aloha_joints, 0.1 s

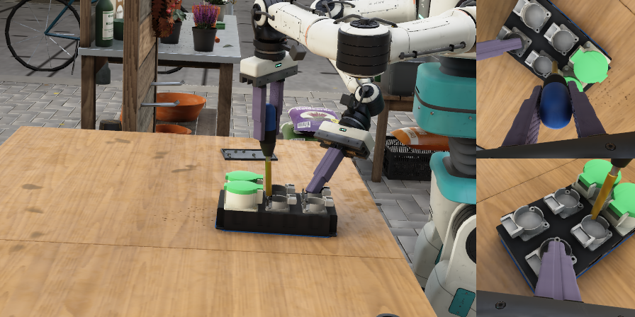R joints 82 6 -128 116 8 -54 -81, 349 118 827, 42 57 -70, 80 -60 0, 0. L joints 80 43 -78 102 89 -90 22, 457 160 961, -1 -14 -99, 59 80 -12, 36. Torso joints 399. Base. Camera 337 1789 1363, 10 -96 -27, -99 -12 6
[1.394, 0.758, -1.365, 1.786, 1.552, -1.565, 0.377, 0.28, 1.426, 0.102, -2.239, 2.026, 0.144, -0.942, -1.421, 0.00, 0.399, 0.000, 0.000, 0.000]

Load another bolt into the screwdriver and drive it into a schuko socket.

[1.373, 0.806, -1.336, 1.788, 1.591, -1.530, 0.337, 0.21, 1.410, 0.087, -2.258, 1.993, 0.169, -0.923, -1.427, 0.00, 0.398, 0.000, 0.000, 0.000]
